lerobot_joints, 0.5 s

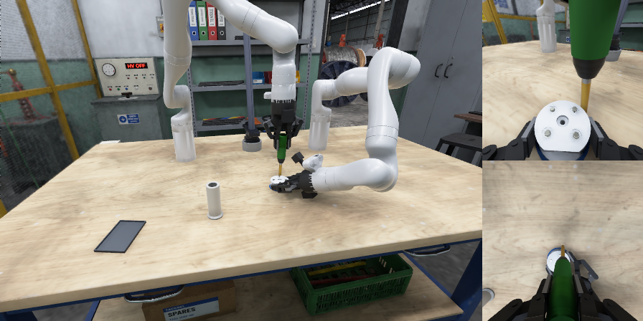R joints 19 39 -46 92 30 60 107, 381 28 162, -1 3 -100, 0 100 3, 29. L joints 4 76 -20 69 -28 83 143, 405 25 18, -74 -53 -42, -58 81 0, 65. Camera 1072 -216 415, -91 13 -40, 16 99 -2
{"right_j1.pos": 18.8, "right_j2.pos": 39.2, "right_j3.pos": -46.4, "right_j4.pos": 92.4, "right_j5.pos": 30.1, "right_j6.pos": 60.4, "right_j7.pos": 106.7, "right_grip.pos": 34, "left_j1.pos": 4.0, "left_j2.pos": 76.4, "left_j3.pos": -20.1, "left_j4.pos": 69.2, "left_j5.pos": -27.6, "left_j6.pos": 83.0, "left_j7.pos": 142.8, "left_grip.pos": 76}

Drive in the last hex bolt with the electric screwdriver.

{"right_j1.pos": 20.7, "right_j2.pos": 39.8, "right_j3.pos": -45.3, "right_j4.pos": 92.2, "right_j5.pos": 31.1, "right_j6.pos": 61.4, "right_j7.pos": 105.2, "right_grip.pos": 0, "left_j1.pos": 4.0, "left_j2.pos": 76.4, "left_j3.pos": -20.0, "left_j4.pos": 69.2, "left_j5.pos": -27.6, "left_j6.pos": 82.8, "left_j7.pos": 142.8, "left_grip.pos": 70}
